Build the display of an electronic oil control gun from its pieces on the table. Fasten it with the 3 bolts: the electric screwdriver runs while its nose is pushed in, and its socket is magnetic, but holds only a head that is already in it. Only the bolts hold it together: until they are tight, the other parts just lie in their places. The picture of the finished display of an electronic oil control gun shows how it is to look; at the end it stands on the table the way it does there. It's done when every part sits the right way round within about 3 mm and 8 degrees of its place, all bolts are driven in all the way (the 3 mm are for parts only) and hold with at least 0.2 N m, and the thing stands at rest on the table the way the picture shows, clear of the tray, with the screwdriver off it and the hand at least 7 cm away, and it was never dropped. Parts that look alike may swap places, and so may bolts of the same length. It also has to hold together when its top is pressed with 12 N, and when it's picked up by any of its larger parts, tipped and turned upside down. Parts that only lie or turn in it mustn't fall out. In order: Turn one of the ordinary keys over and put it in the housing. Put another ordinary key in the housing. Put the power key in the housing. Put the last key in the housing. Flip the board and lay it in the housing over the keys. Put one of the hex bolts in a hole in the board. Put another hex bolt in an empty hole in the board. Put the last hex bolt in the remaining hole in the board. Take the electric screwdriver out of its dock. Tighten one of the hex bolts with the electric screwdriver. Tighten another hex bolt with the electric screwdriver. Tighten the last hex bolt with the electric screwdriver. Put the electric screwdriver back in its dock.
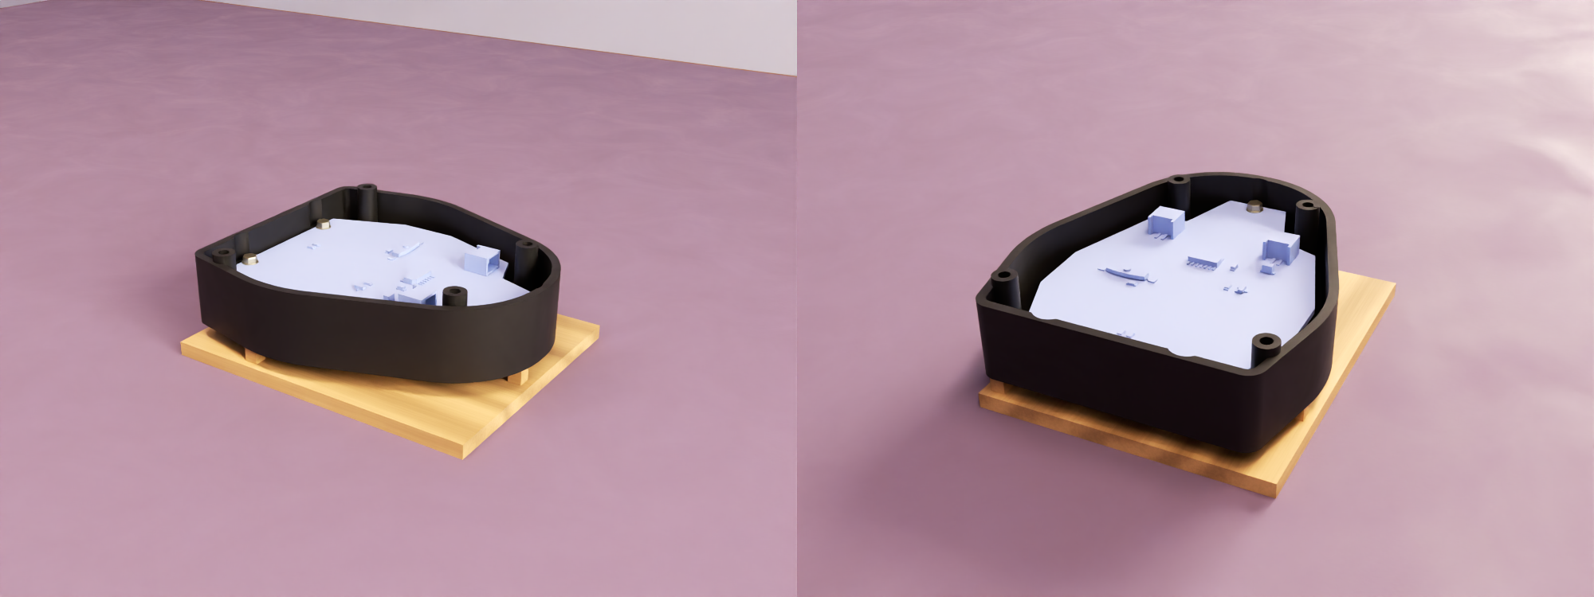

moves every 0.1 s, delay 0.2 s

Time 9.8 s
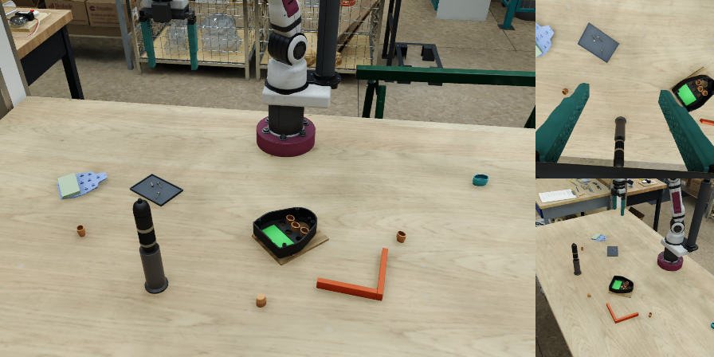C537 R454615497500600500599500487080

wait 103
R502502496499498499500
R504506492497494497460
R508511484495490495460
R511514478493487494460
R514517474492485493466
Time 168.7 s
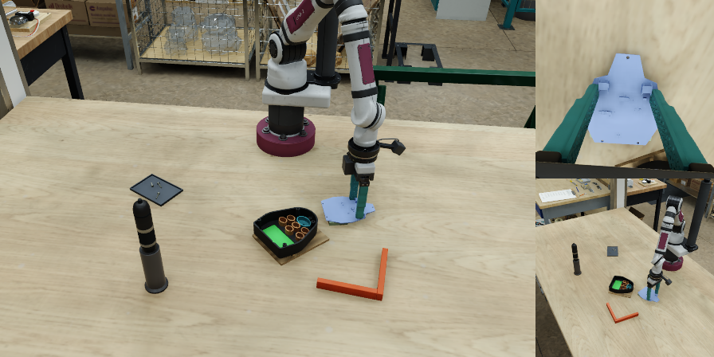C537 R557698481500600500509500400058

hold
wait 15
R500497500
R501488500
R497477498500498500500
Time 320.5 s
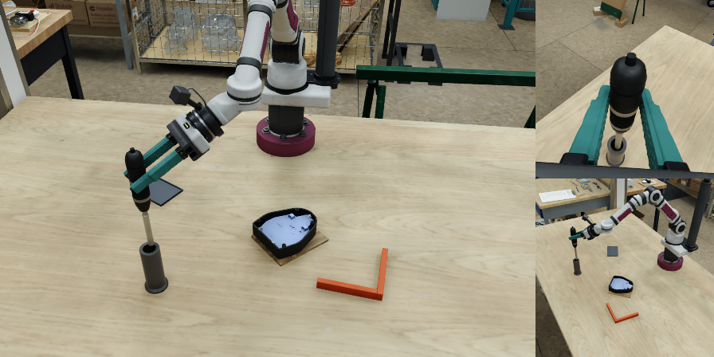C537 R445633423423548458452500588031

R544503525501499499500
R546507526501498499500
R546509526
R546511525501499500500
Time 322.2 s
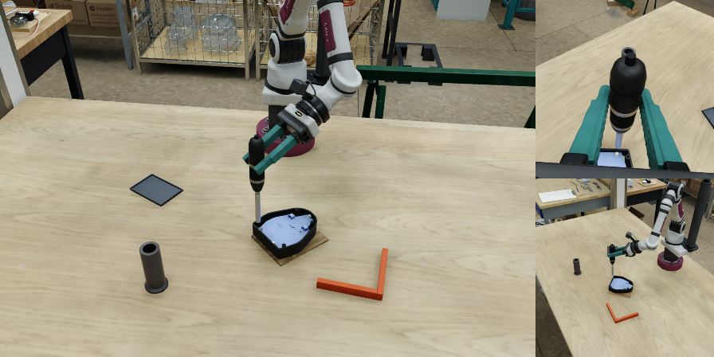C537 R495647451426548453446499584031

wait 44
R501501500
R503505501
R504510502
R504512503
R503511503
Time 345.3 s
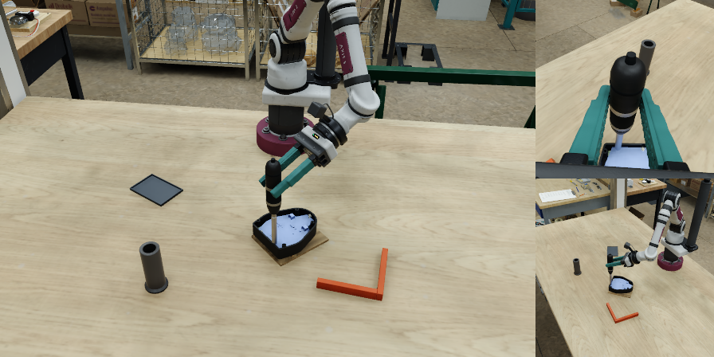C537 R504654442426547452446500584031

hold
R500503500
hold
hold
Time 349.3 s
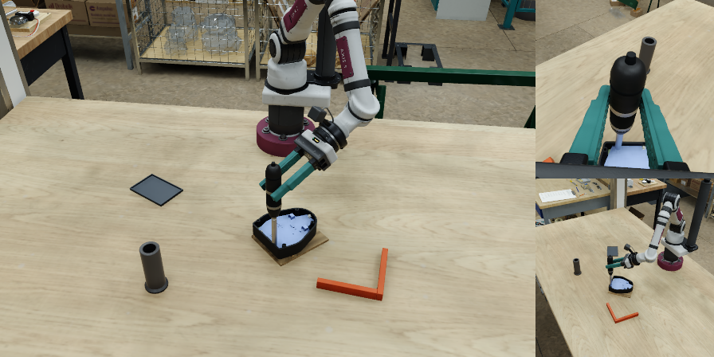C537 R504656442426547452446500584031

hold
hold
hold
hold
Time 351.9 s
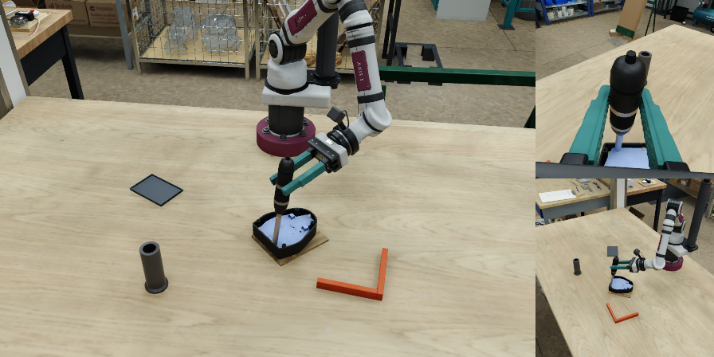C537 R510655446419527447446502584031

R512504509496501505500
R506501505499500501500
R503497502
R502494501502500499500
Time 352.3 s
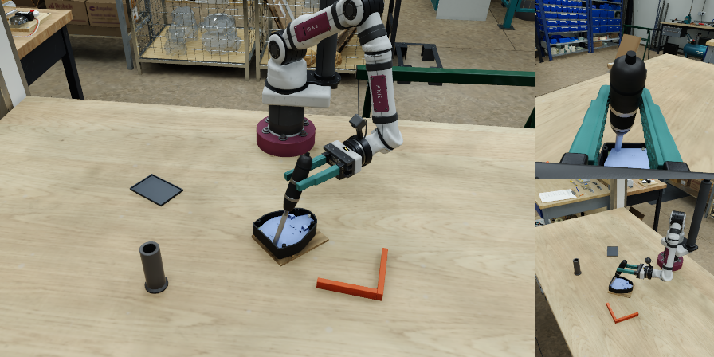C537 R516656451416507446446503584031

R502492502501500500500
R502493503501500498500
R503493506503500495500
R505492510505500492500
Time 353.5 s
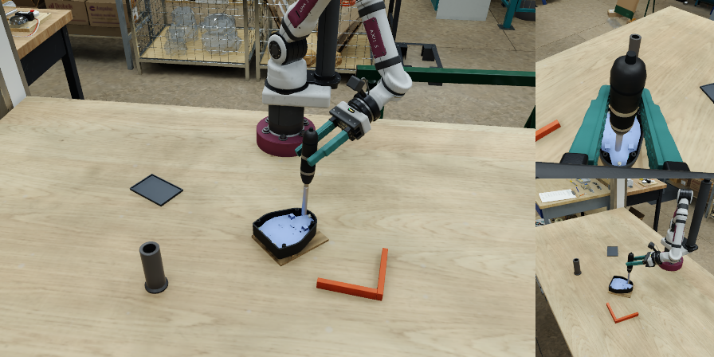C537 R522648462424543451446501584031

hold
R500499500
hold
hold
hold
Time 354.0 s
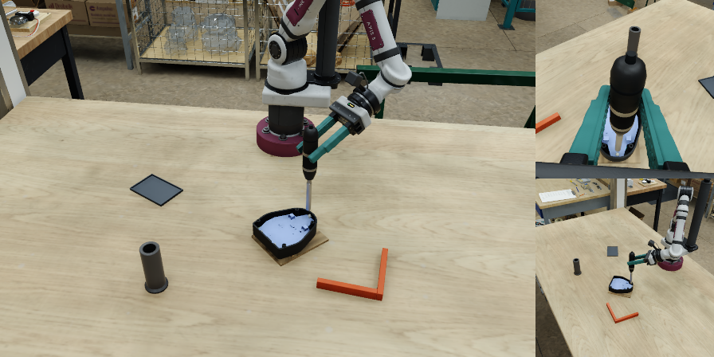C537 R523648463425547452446500584031

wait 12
R500500500
R501504501
R502509502
R502510502
R501508502
R500506501
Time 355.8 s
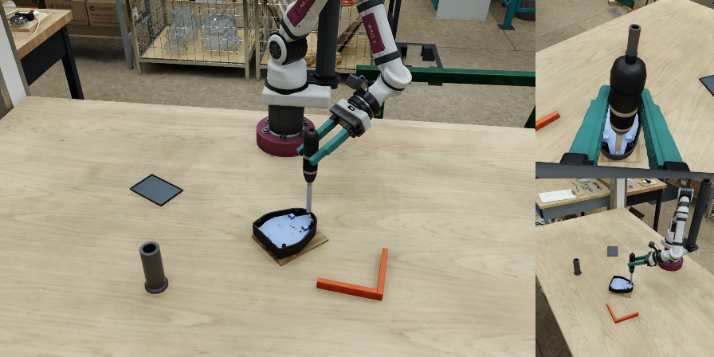C537 R523650464425546452446500584031

R500504500
R500503500
hold
hold
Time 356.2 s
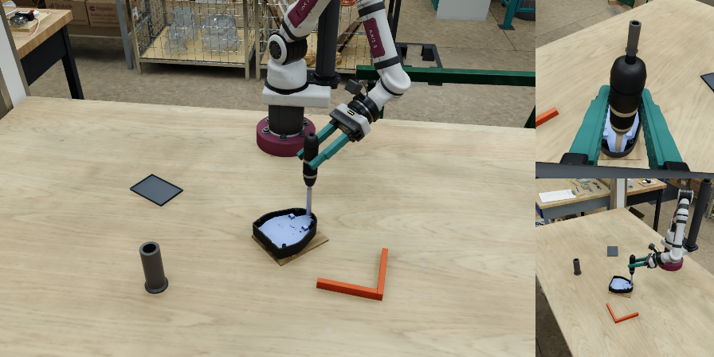C537 R523653464425546452446500584031

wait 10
R502501500
R503500501
R501500501
R499500501
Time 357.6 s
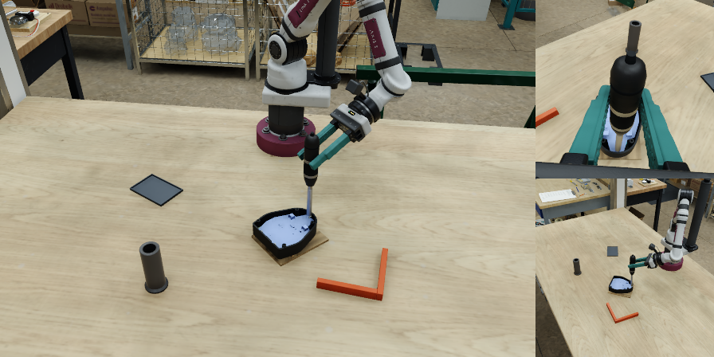C537 R524653464425546452446500584031

R498500501
R498500500
R499500499
R500500499
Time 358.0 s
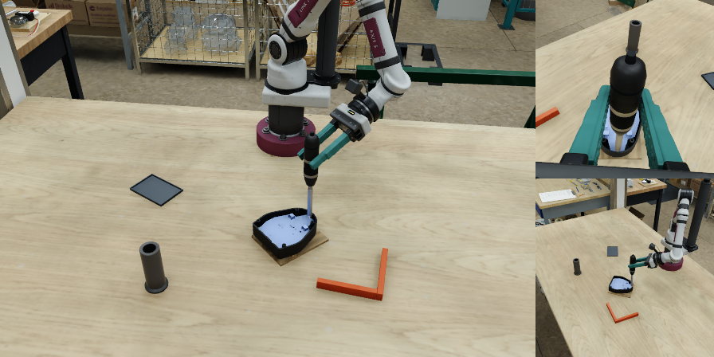C537 R523653464426547452446501584031

R501500499
hold
R501500500
R500500501
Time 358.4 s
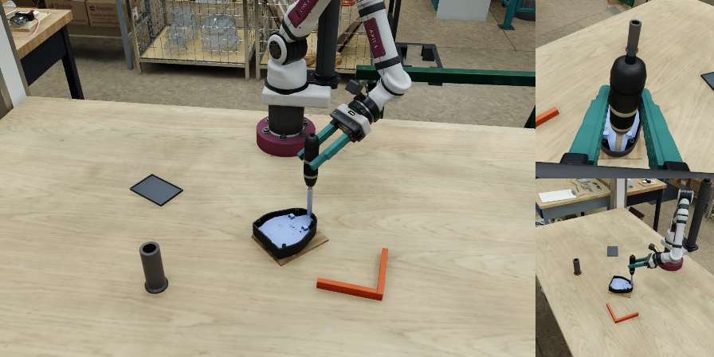C537 R523653464425547452446500584031

R500500501
hold
hold
hold
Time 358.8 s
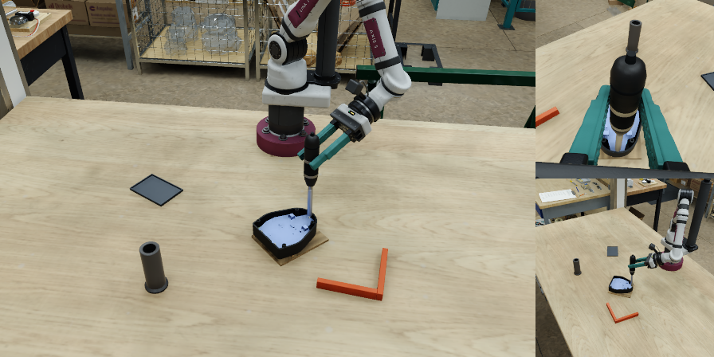C537 R524653464425546452446500584031

hold
hold
hold
hold
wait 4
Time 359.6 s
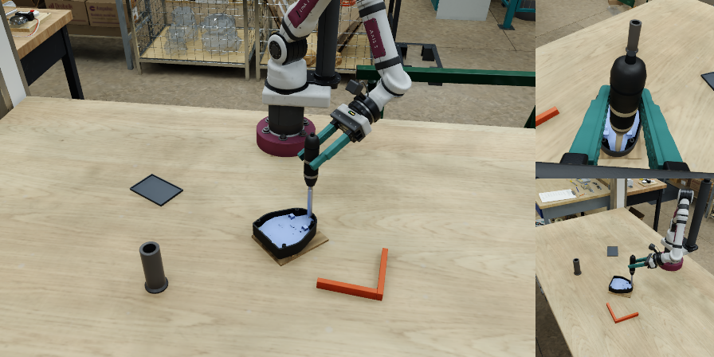C537 R524653464425547452446500584031

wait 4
R500500500
R500502500
R501503500
R501503500
R500504500
hold
hold
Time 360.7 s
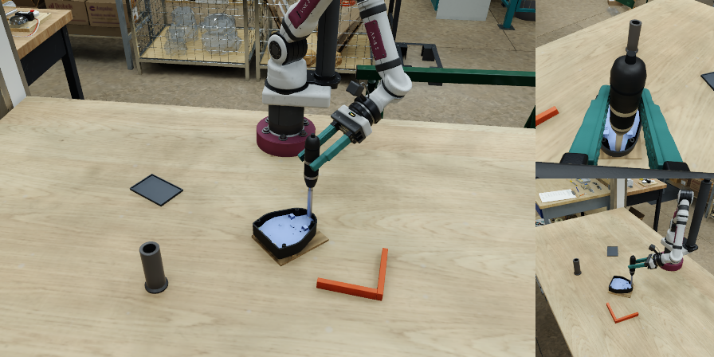C537 R524654464425546452446500584031

hold
hold
R500503500
hold
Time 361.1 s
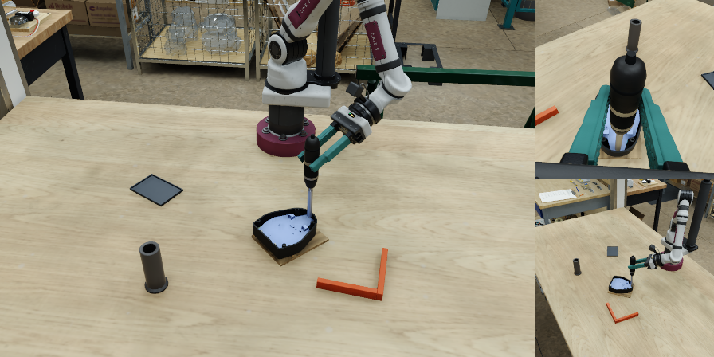C537 R524654464425546452446500584031

hold
hold
R500503500
hold
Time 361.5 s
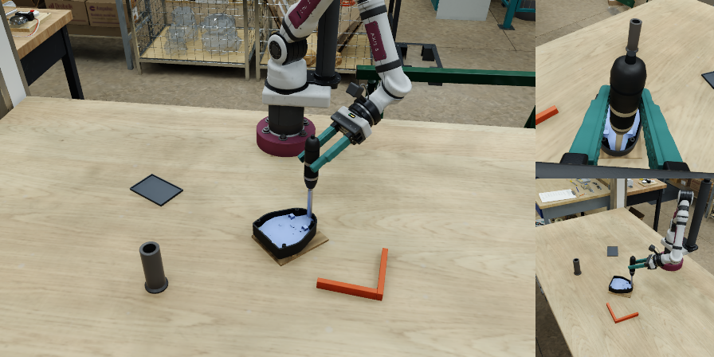C537 R524654464425546452446500584031

hold
hold
R500503500
hold
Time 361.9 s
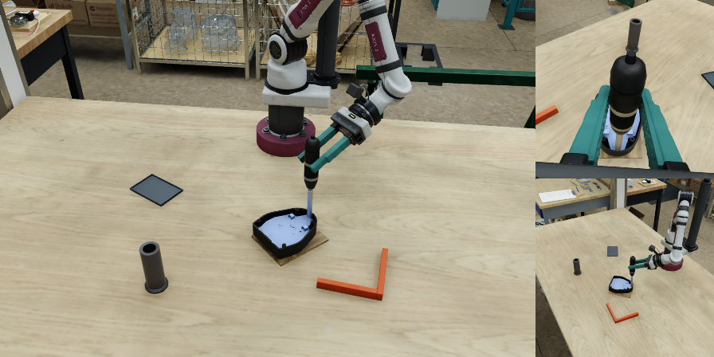C537 R524655464425546452446500584031

hold
hold
R500503500
hold
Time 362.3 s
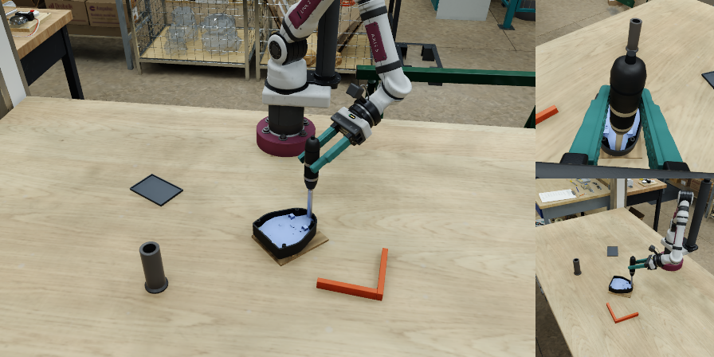C537 R524655464425546452446500584031

hold
R499503500
hold
hold
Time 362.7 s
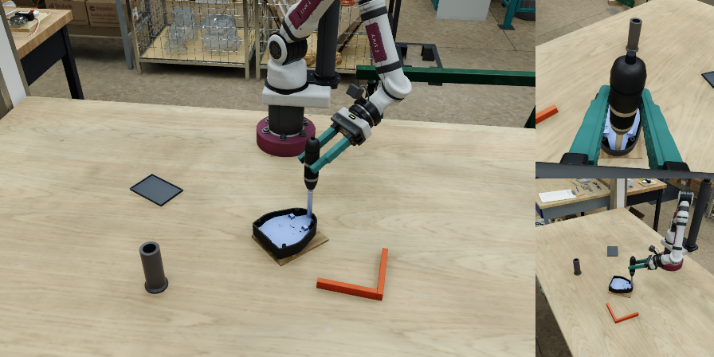C537 R524655464425546452446500584031

R500503500
hold
hold
hold
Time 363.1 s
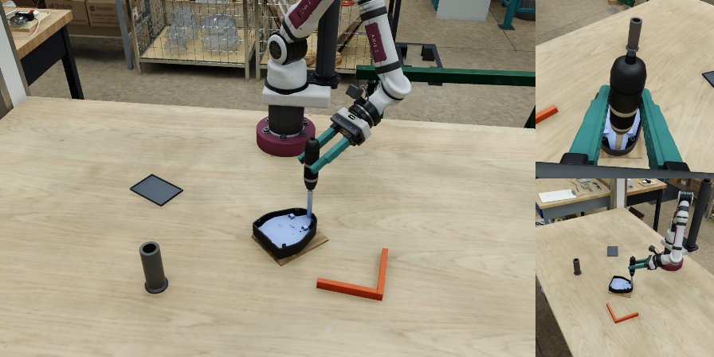C537 R524655464425546452446500584031

hold
R500503501
hold
R500503500
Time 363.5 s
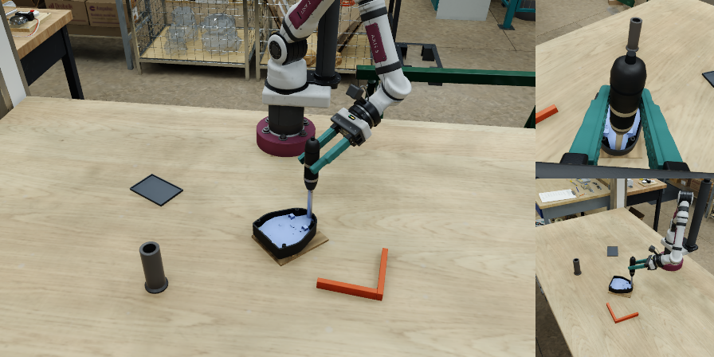C537 R524655464425546452446500584031

hold
R499503500
hold
hold
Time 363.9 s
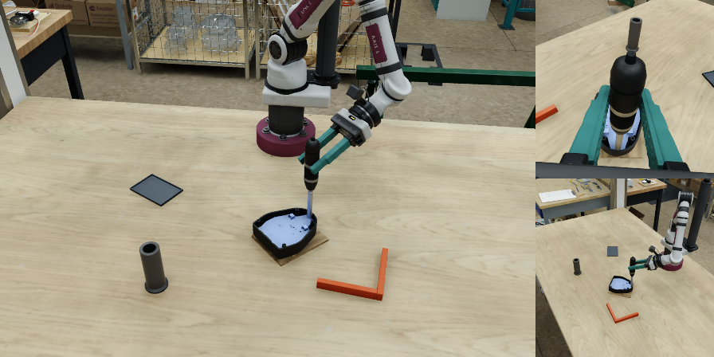C537 R524656464425546452446500584031

R500503500
hold
hold
hold
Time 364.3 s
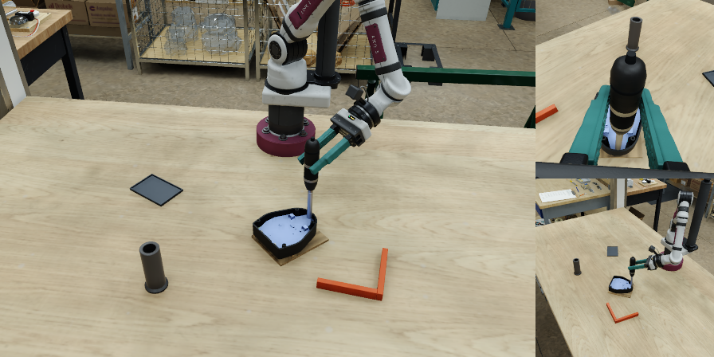C537 R524656464425546452446500584031

R499503500
hold
hold
hold
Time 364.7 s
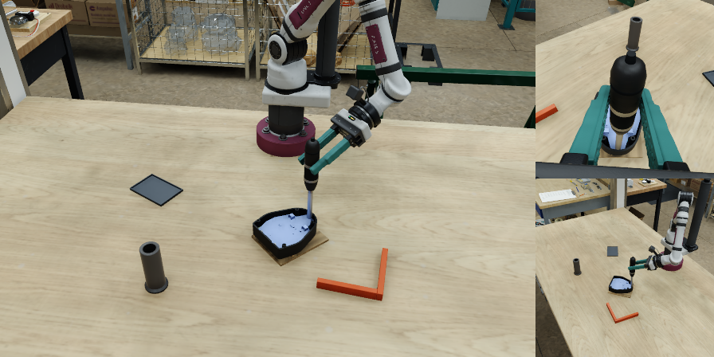C537 R524656464425546452446500584031

R500503500
hold
hold
hold
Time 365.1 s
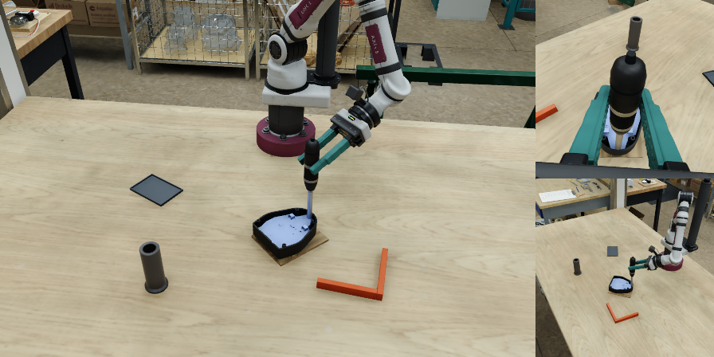C537 R524656464425546452446500584031

hold
hold
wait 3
R498503500501500498500
R494502497503501496500
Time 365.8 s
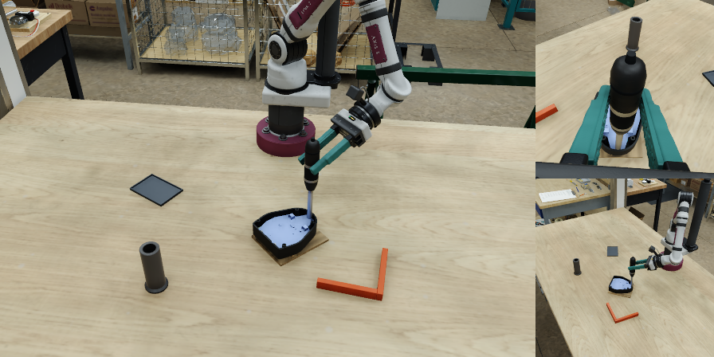C537 R524656464425546452446500584031

R490502494506501492500
R486503490508500489500
R482506488509499487500
R480507487509500487500
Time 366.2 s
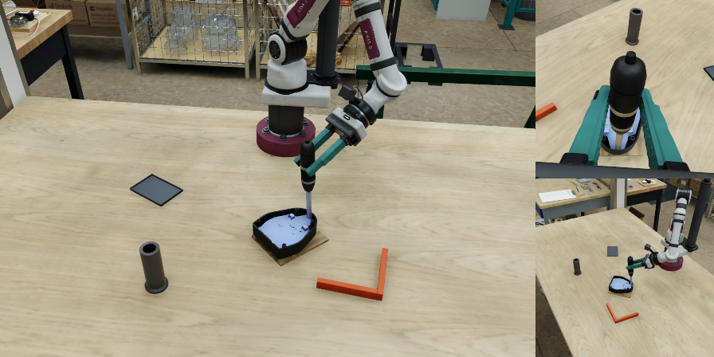C537 R521656462429555456447499585031

R481507487509500488500
R484507489507500490500
R487506491505500492500
R492502495
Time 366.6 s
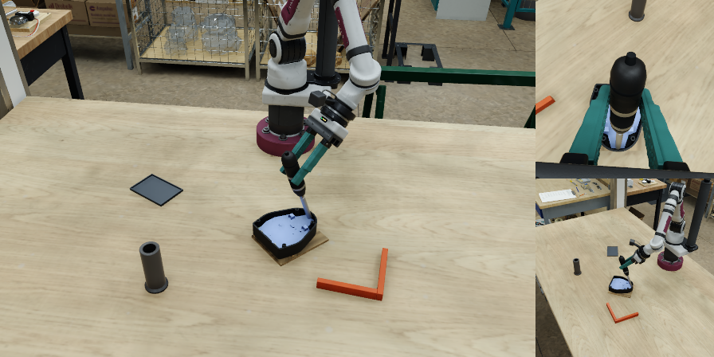C537 R514659457443575466446497584031

R496497497
R499493498
R500491499
R501489501499500501500
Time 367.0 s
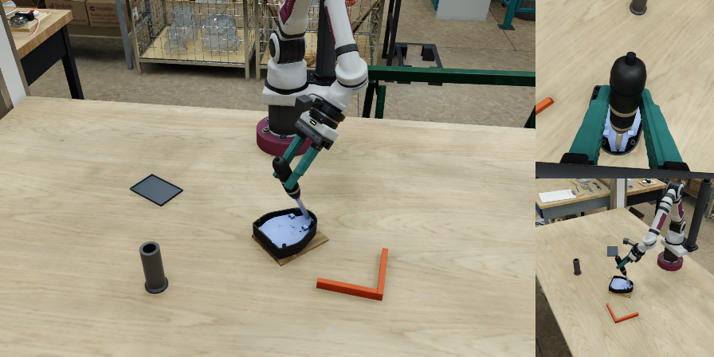C537 R511659455447578468446498584031

R503486503497500504500
R506480505494500508500
R506474505493500511500
R498472501493500511500
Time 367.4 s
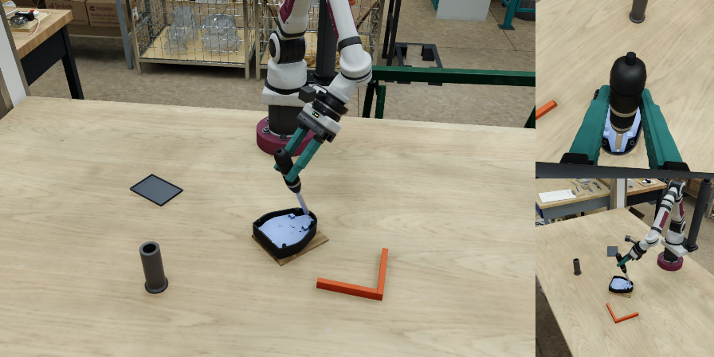C537 R512654456444575466446498584031

R486474495494501509500
R471479488495501507500
R460484482497501505500
R454487478497501504500
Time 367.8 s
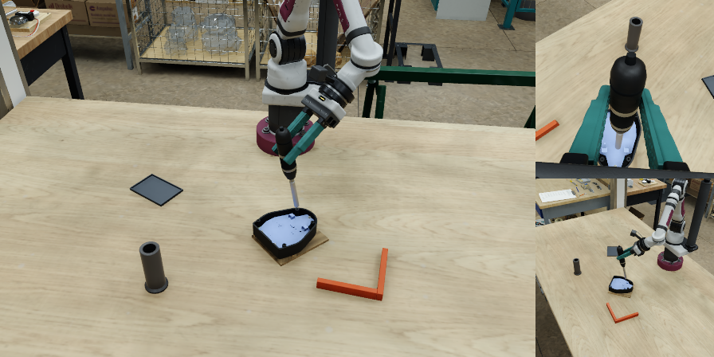C537 R509643455434563459447499585031

R453487477497502504500
R453489477497502504500
R453490476498501504500
R453491477498501504500
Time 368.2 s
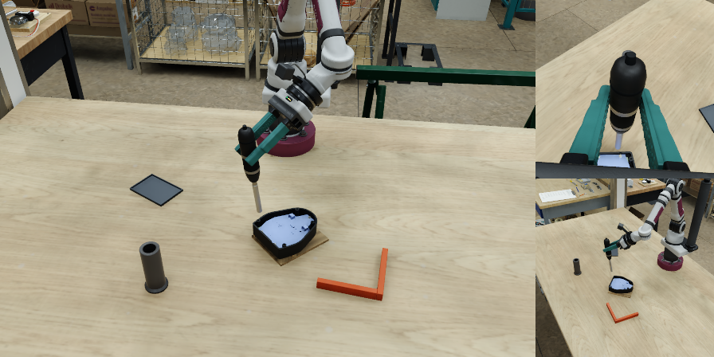C537 R490637445430558459449500586031

R454492479497501504500
R453494478497501504500
R452495477497501504500
R452496477497501504500
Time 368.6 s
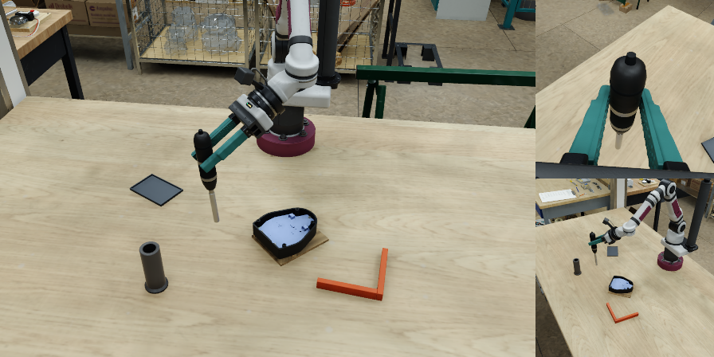C537 R470634436426553458451500587031

R454497478497501504500
R458499480498501504500
R466502484498500503500
R480506490
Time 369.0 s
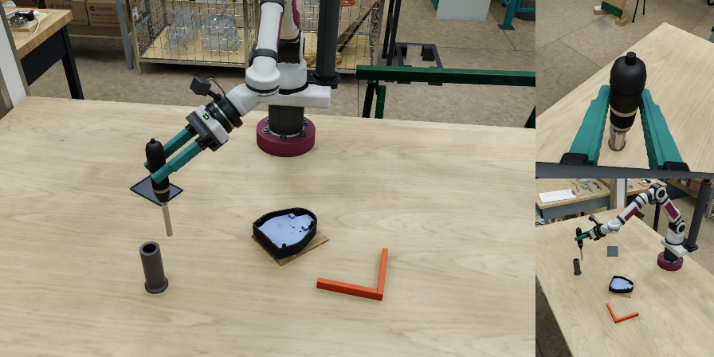C537 R450633426422547458453501588031

R492507496
R499505499
hold
hold
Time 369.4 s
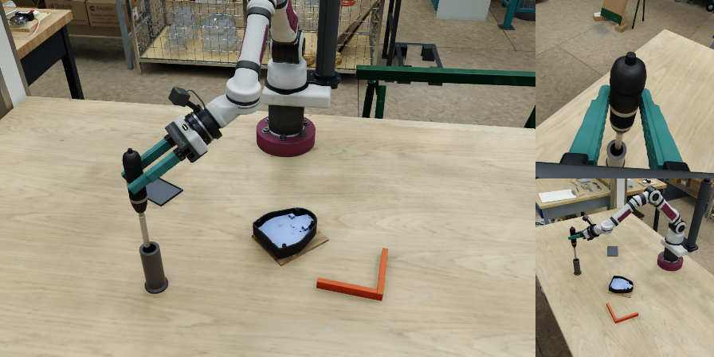C537 R443635422422545457453501588031

hold
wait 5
R500501500
R500503499
R500507499
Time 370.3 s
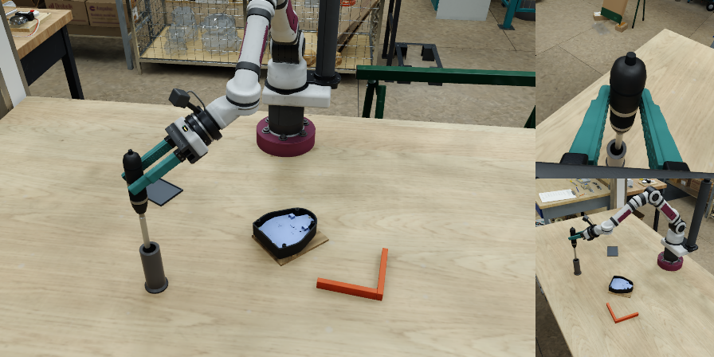C537 R443636422422545457453501588031

R500513499
R500520499
R501527500
R502530500
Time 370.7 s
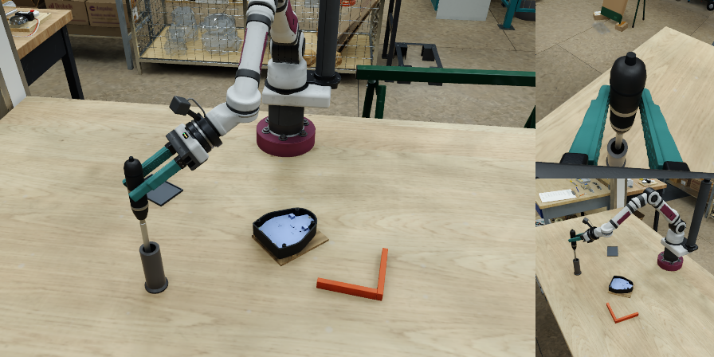C537 R443640422422545457453501588031

R502531500
R501529500
R500525500
R500520500
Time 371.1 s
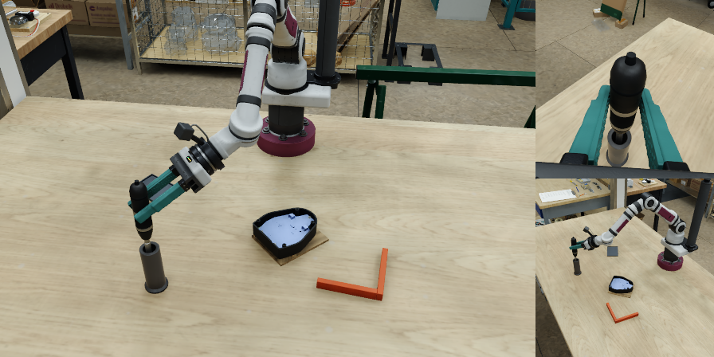C537 R444653422422545457453501588031

R501513500
R501508500
R500505500
R500503500
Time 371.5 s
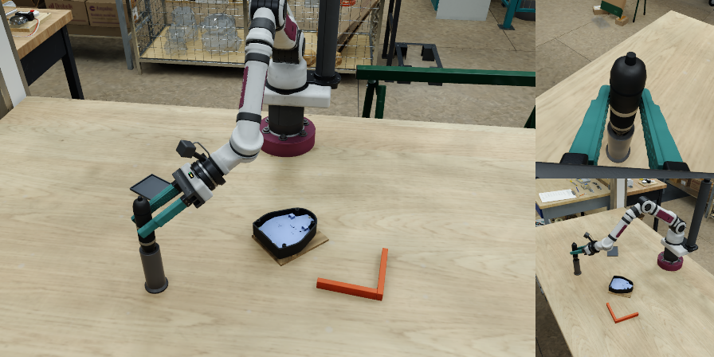C537 R444661422422545457453501588031

hold
R500501500
hold
hold
R500502500500500500521
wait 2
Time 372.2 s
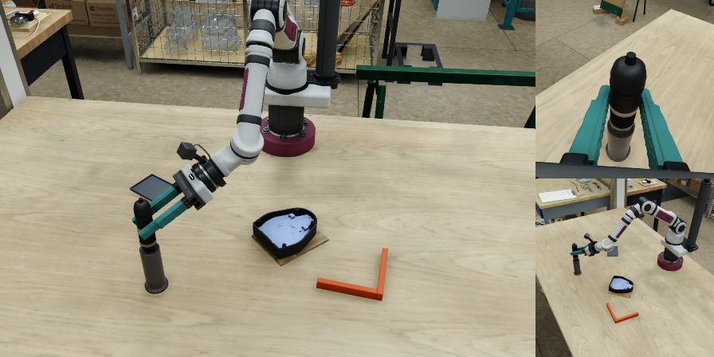C537 R444661422422545457453501588031

R499500500
hold
R503498502
R507496504
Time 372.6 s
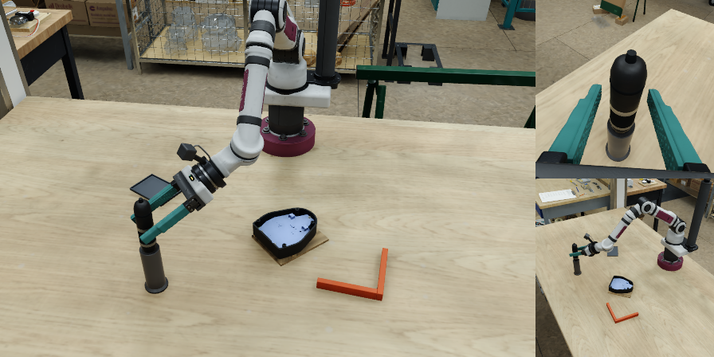C537 R444662422422545457453501588052

R513493507
R519491510
R522490512
R522490512
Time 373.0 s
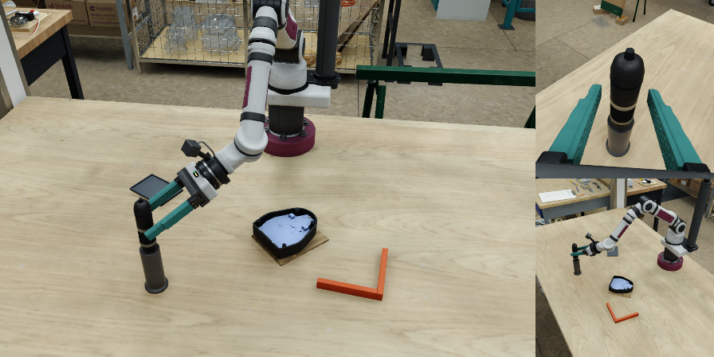C537 R447660423422545457452501588052

R518492509
R512495506
R506498503
hold
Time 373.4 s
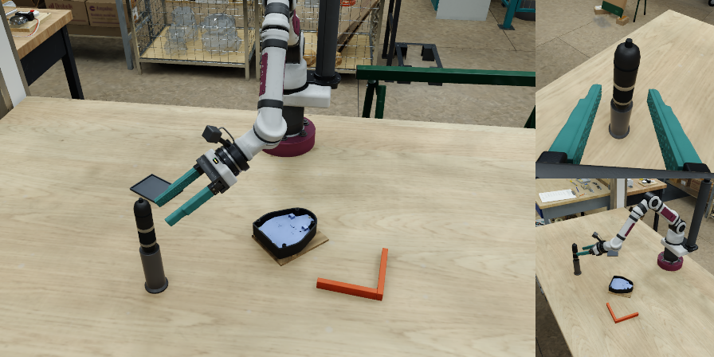C537 R455656428422545457452501588052

hold
hold
hold
hold
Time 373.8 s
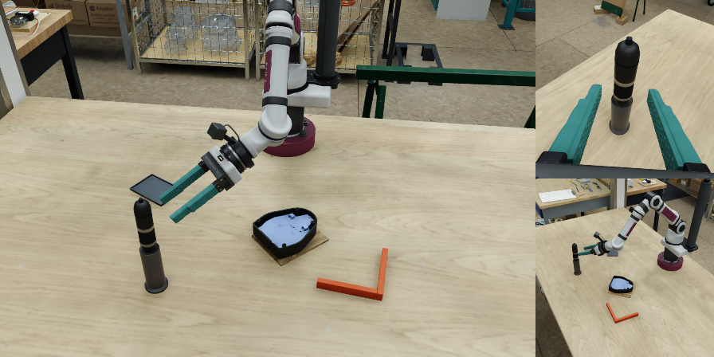C537 R457656429422545457453501588052

hold
hold
hold
hold
